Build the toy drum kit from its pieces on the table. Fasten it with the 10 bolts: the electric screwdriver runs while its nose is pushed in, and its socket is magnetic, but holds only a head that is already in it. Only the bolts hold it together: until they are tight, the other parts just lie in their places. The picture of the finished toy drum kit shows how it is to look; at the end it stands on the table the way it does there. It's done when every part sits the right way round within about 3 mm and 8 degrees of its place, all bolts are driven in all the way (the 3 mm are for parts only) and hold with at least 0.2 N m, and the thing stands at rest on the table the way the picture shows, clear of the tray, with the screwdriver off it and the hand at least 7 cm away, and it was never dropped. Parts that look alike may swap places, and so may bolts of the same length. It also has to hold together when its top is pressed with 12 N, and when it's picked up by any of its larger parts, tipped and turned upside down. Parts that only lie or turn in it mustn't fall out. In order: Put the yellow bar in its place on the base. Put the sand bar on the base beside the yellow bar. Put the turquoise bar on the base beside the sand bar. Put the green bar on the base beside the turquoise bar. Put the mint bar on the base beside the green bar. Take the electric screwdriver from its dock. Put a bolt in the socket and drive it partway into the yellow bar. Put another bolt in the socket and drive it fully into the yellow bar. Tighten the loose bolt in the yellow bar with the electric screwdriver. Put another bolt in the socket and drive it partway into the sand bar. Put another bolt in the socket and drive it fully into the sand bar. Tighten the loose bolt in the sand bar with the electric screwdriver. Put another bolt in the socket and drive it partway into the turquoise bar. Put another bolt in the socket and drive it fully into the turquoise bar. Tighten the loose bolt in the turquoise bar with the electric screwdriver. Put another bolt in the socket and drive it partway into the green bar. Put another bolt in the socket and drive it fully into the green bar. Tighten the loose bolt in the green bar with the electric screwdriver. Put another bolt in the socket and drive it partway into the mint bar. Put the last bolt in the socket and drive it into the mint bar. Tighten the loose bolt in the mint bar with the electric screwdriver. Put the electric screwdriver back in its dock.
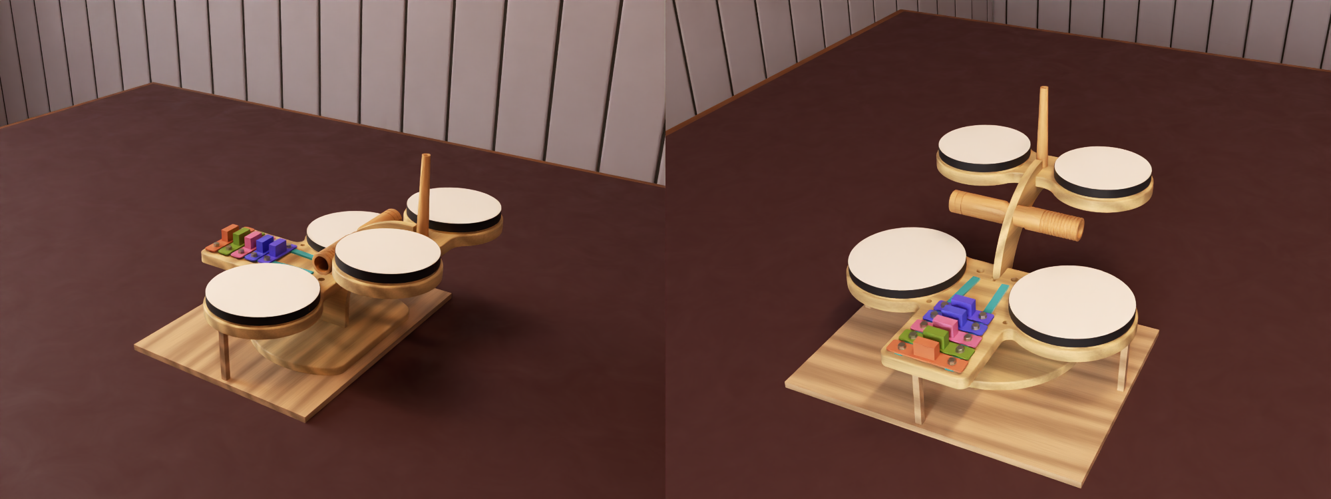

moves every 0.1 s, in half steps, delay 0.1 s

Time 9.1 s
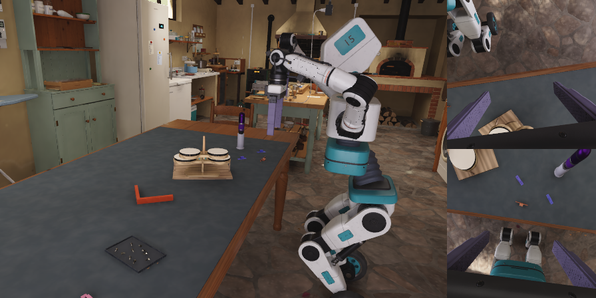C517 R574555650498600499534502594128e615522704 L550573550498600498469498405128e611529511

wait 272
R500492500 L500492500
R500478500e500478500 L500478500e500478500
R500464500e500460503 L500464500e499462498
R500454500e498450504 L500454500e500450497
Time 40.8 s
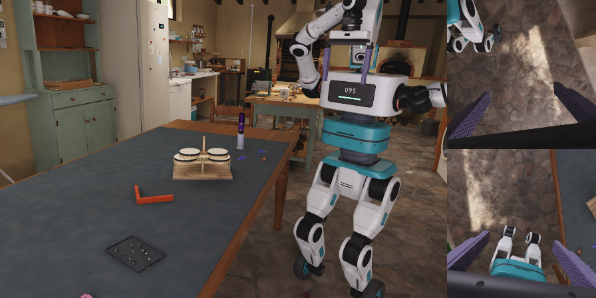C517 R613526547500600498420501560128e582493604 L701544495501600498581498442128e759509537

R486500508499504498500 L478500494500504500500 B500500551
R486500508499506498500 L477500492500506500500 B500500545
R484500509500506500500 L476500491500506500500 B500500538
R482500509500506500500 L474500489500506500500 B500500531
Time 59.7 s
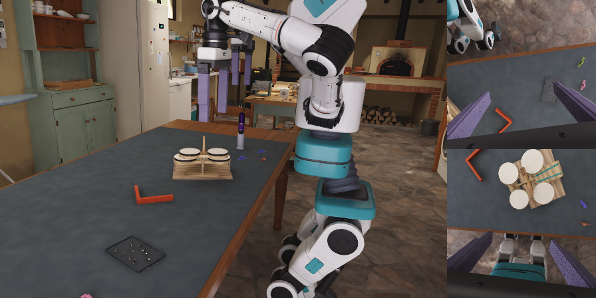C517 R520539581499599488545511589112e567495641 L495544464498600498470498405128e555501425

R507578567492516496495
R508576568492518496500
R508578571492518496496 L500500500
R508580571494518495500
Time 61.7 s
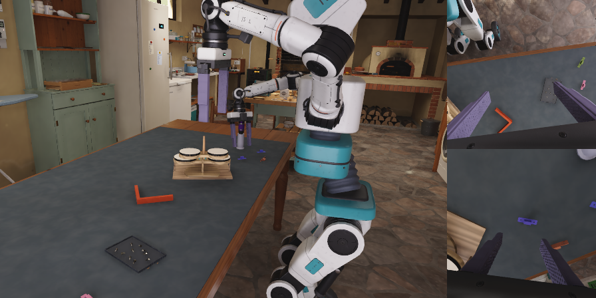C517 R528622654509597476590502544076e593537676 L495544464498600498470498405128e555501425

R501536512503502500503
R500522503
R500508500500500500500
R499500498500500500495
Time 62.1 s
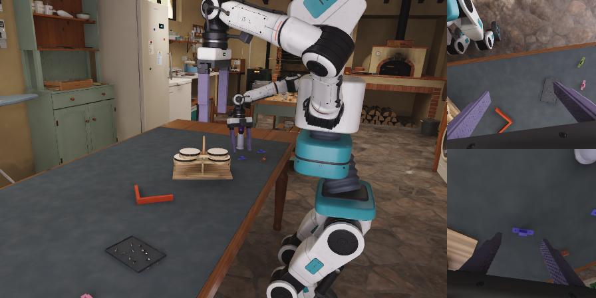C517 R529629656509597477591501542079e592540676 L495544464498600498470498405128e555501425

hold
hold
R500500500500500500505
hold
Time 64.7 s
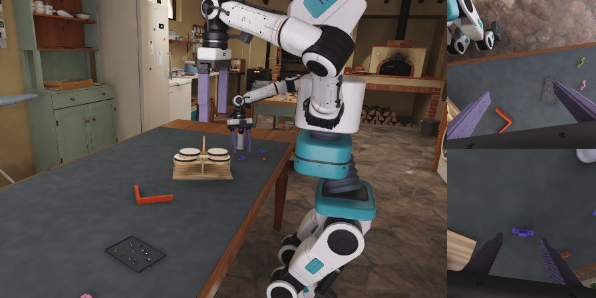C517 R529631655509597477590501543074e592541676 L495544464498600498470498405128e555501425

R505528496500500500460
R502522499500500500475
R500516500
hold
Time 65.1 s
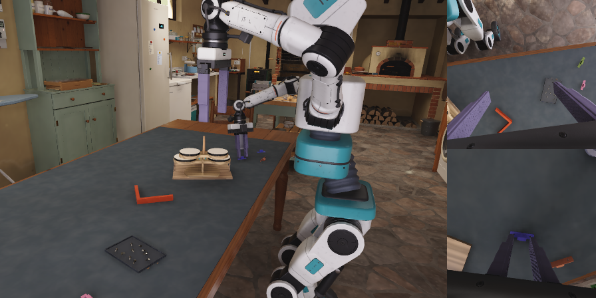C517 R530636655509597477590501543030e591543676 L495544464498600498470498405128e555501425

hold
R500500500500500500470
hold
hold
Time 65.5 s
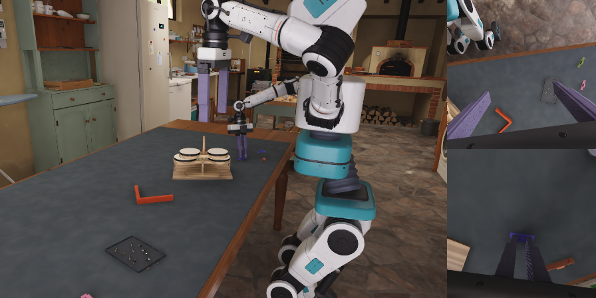C517 R530637655509597477590501543017e591543676 L495544464498600498470498405128e555501425

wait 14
R500498500
R500488500
R499476498
R488466487500502500500e496480498
R471460474500506500500
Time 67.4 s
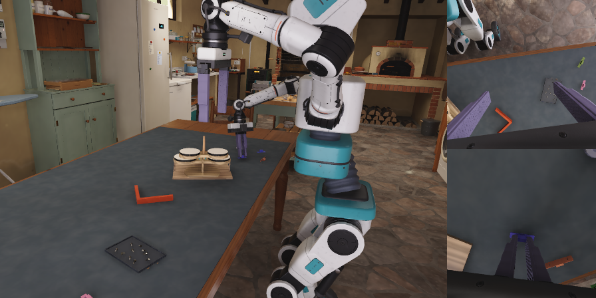C517 R530634655509597477590501543017e592542676 L495544464498600498470498405128e555501425

R448458456500510500500
R430460442500514500500
R424462434500514500500
R420464432498514501500
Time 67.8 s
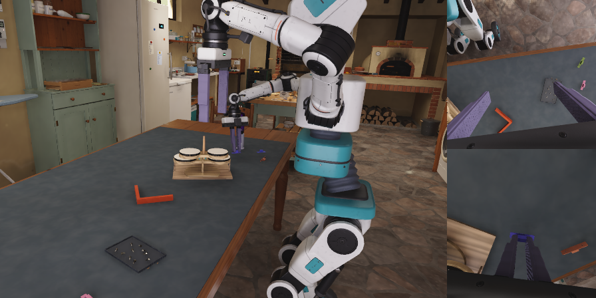C517 R517624644508597477594501535017e580538671 L495544464498600498470498405128e555500425

R420464432498516501500e433482460
R421462434501516502500 Le501504502
R421462434501514502500
R423462433498514501500e438488444
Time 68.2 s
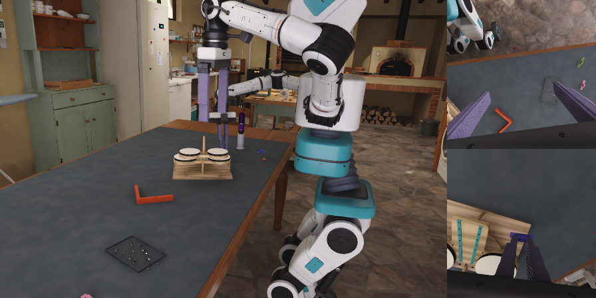C517 R500616629505597476597501524017e565536661 L495545464498600498470498405128e555501425

R421460434498516501500
R424462437501516502500
R438478446501512502500
R453500460500508503500
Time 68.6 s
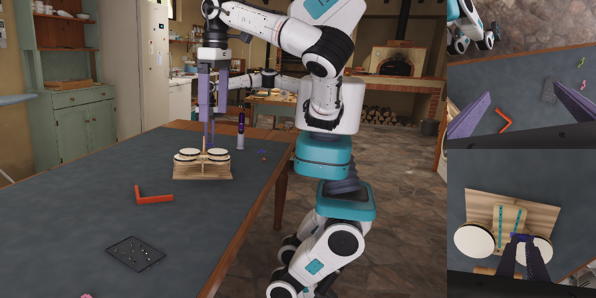C517 R485609617503597475599501514017e555534650 L495544464498600498469498405128e555501426

R475518479
R491524494500502500500
R498518501
hold
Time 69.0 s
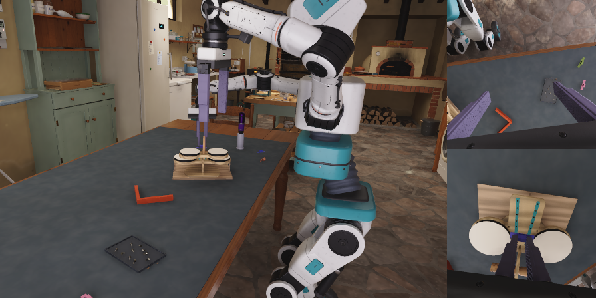C517 R478611611501597475600501510017e550536643 L495544464498600498470498405128e555501426

hold
hold
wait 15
R502508499
R503518498
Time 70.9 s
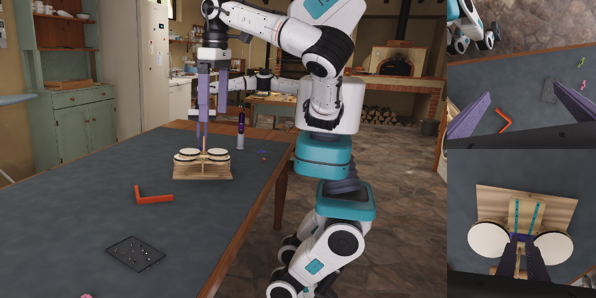C517 R478612611501597475599501510017e550537643 L495544464498600498470498405128e555501426

R503524500
R501526502
R500522500
R499518498
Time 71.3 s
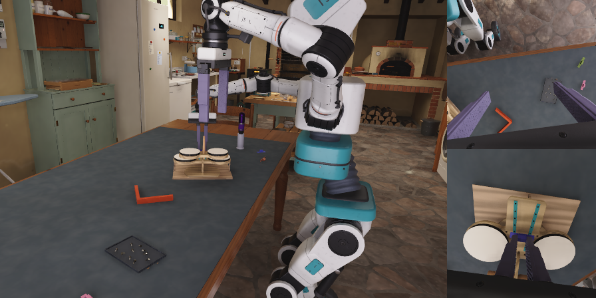C517 R479617611501597475599501510017e550539643 L495544464498600498470498405128e555501426

R500512500501500502500
R500510500
R500506500
hold
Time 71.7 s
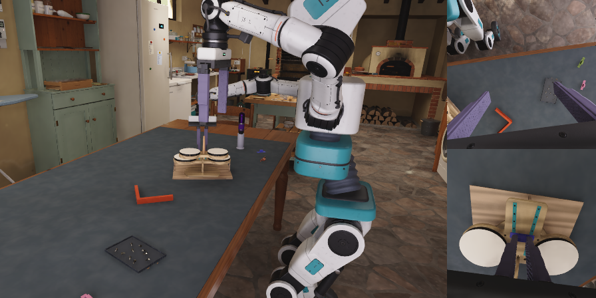C517 R479619611501597476599502510017e550540644 L495544464498600498470498405128e555501426

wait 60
R500504500500500500515
R500504500500500500510
hold
hold
hold
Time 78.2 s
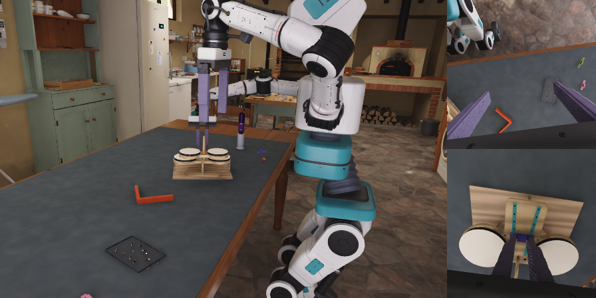C517 R479620611501597476599502510032e550540643 L495544464498600498470498405128e555501426

hold
R500496500
R500486500
R502474503
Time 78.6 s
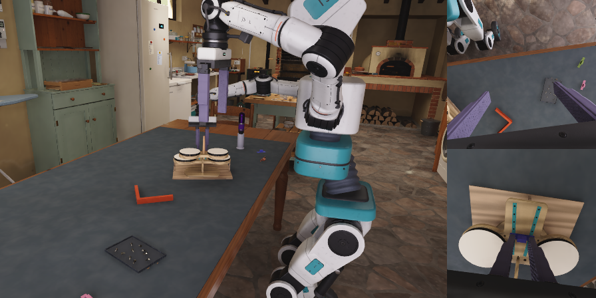C517 R479619611501597476599502510027e550540644 L495544464498600498470498405128e555501426

R515468514500498500505
R531472529500496500507
R552490551500496500500e547480557
R569504566499494498505
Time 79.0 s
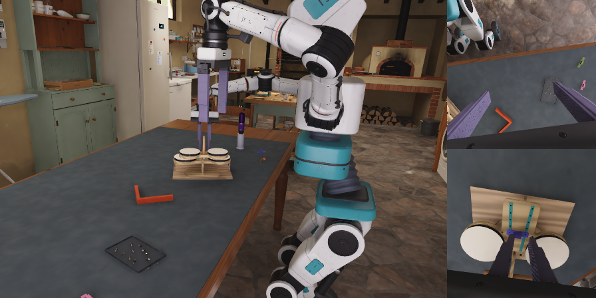C517 R484613616501597476599502512034e556535652 L495544464498600498470498405128e555501426

R574510570499494498500
R574510570500494500504
R574510570500494500500
R572510571499494498505e567498547
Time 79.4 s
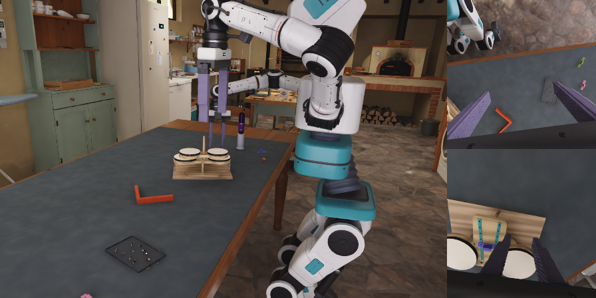C517 R498615629501597476599503515043e568535663 L495544464498600498470498405128e555501426

R573510573500494497500
R572510571500494497505
R572512571499492498500
R572510571500492500505
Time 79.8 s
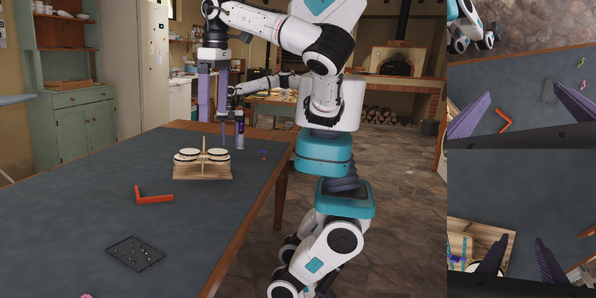C517 R516618647503597475598502520053e587536674 L495544464498600498470498405128e555500425

R574510570502494499500
R573508568500494497504
R573510568499494498500
R573512568500494500505
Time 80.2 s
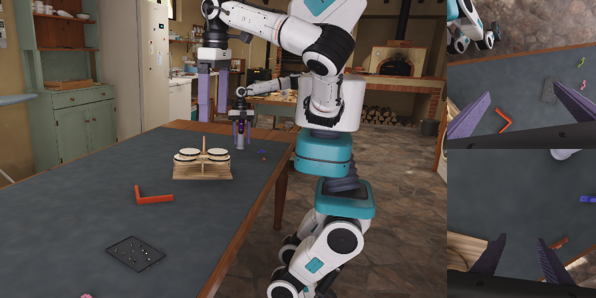C517 R532620662504597475597502525062e603538678 L495544464498600498470498405128e555500425

R573512568502494499500
R572510571502494499505
R571510572502494499500
R570512568502494499500
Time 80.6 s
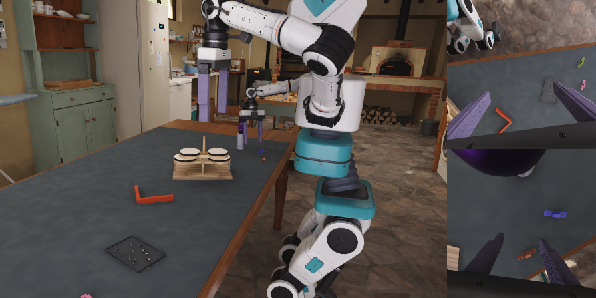C517 R548622677505597476595503530072e616540679 L495544464498600498470498405128e555500425

R558518554499496498500
R539524539499498498500
R519526519502498499500
R505524504502498499505
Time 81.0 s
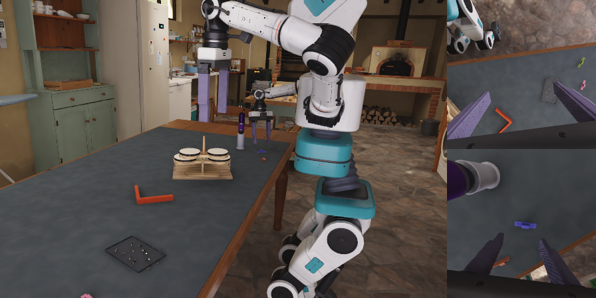C517 R559626688506597476595502532072e621542679 L495544464498600498470498405128e555500425

hold
hold
R500500500
R500500500500500500497
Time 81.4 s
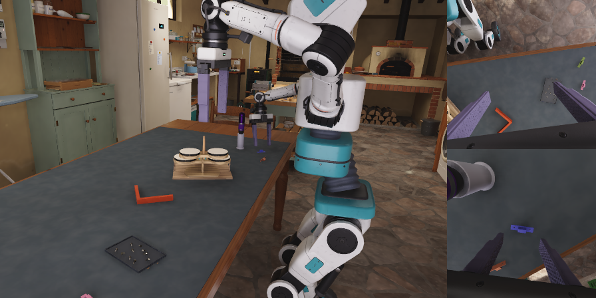C517 R559629688507597476594502533077e620542679 L495544464498600498470498405128e555500425

hold
hold
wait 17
R500500500500500500480
R500506500
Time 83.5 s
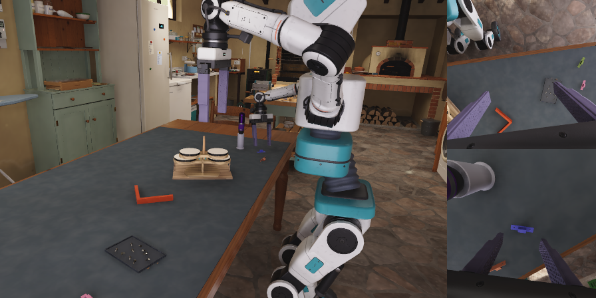C517 R559629688507597476594502533074e620542679 L495544464498600498470498405128e555500425

R498516501501500502460
R498526501501500502460
R500532500500500500460
R500530500500500500472
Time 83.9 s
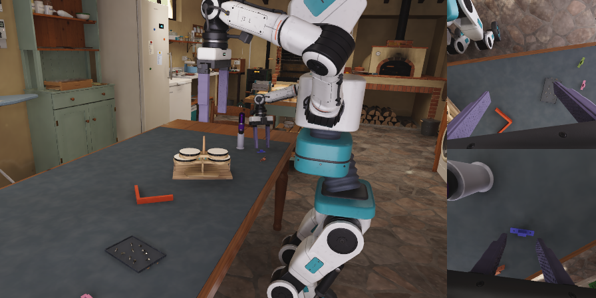C517 R559634688506597476594502533037e619543679 L495544464498600498470498405128e555500425

R500522500
R498512501
hold
hold
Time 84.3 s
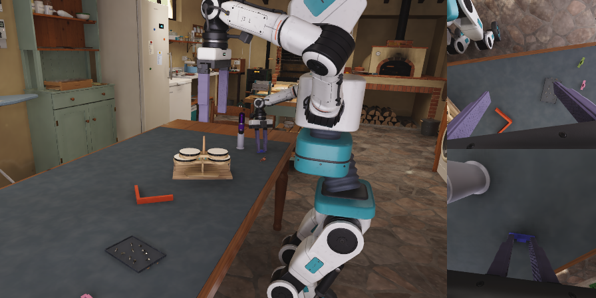C517 R559637688506597476594502533031e618544679 L495544464498600498470498405128e555500425

R500500500500500500469
hold
hold
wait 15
R500492500
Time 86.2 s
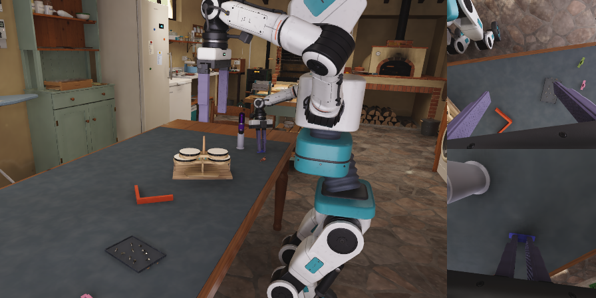C517 R559637688506597476594502533017e618544679 L495544464498600498470498405128e555500425

R500480500
R490468490503512498500
R478466477507528492500
R463470467510542487500
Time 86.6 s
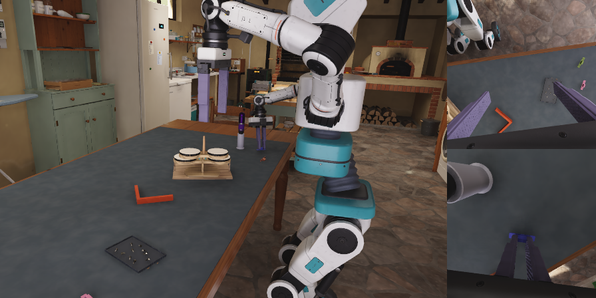C517 R556631686506597478597499523017e619542679 L495544464498600498470498405128e555500425

R453478460511552484500
R450484455514558485500
R451486454515560487500
R450486455516560488500e450484497
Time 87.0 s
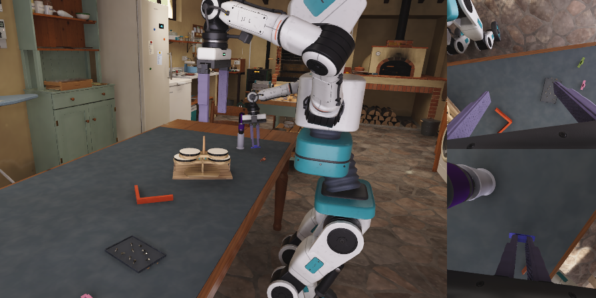C517 R546627676510598485597488481017e610541679 L495544464498600498470498405128e555500425

R447486455514560489500
R448488454516562491500
R450488455517562493500
R448486456516562495500
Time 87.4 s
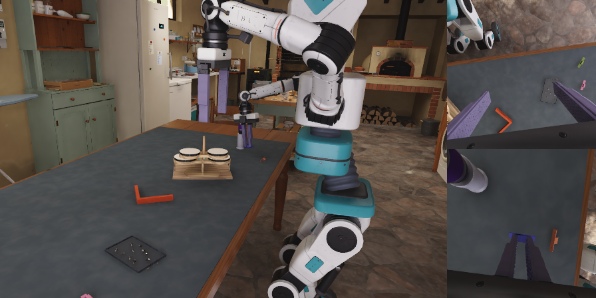C517 R534624667512599492578486439017e599538677 L495544464498600498470498405128e555500424

R450484455516562495500e444482484
R450484455518562497500
R450486455517562500500
R450486455516562501500
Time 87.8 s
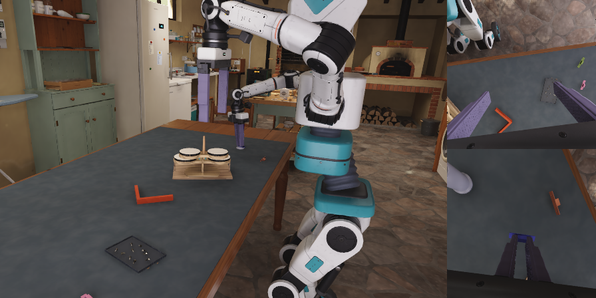C517 R523621657513599499541494409017e586535674 L495544464498600498470498405128e555499424

R448484456517562503500
R448484456517562503500e443482467
R448484456516562505500
R448484456516562508500
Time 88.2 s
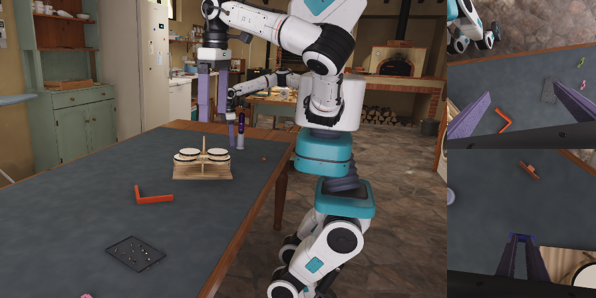C517 R512618647512599506495507400017e574532667 L495545464498600498470498405128e555501425

R448484456516560508500
R448488456514560509500
R448488456514562512500
R448488456513562515500
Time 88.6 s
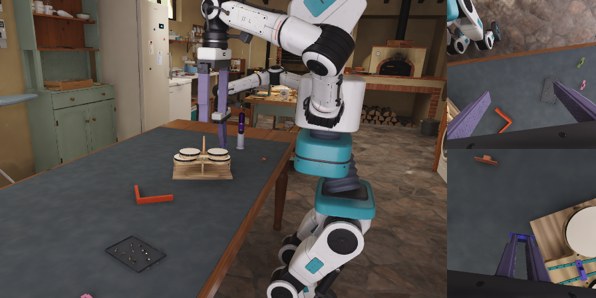C517 R502615639510599511456515411017e565530660 L495544464498600498470498405128e555500425

R448486456513560515500
R448486456512560516500
R451486457511560519500
R451486457510560520500
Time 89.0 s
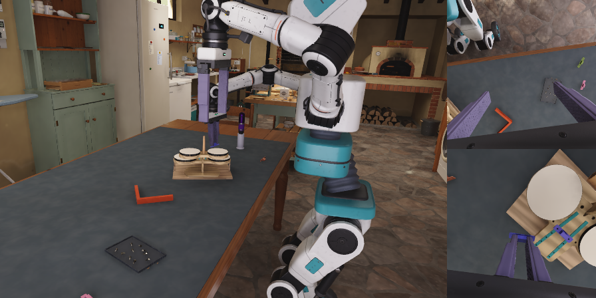C517 R489612628505598518416514447017e554528647 L495544464498600498470498405128e555500425

R449486458508560521500e464490442
R454494462507554520500
R462506469506544515500
R475518479503528510500
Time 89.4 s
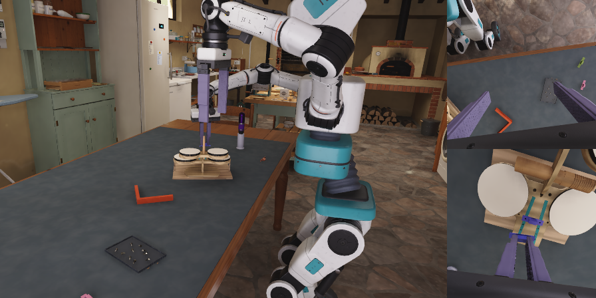C517 R481610621500597523402504481017e548527638 L495544464498600498470498405128e555501426

R488528491502510506500
R497522500
R500508500500500500500
hold
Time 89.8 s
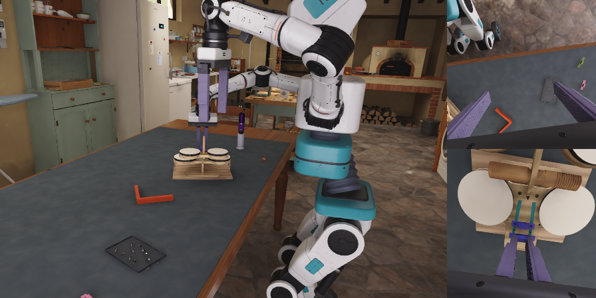C517 R478615619499597524401501490017e545530634 L495544464498600498470498405128e555501426

hold
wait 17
R500504500
R502512499
R502518499
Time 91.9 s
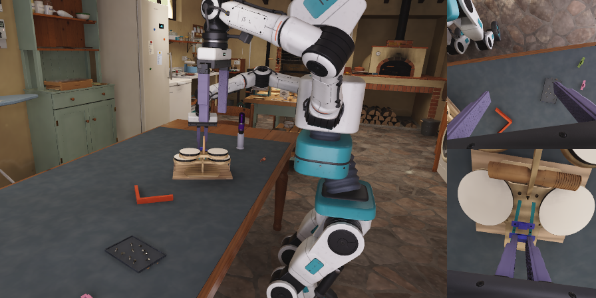C517 R478615619499597524401501490017e545531634 L495544464498600498470498405128e555501426

R502518499
R502516499
R500512500
R500510500
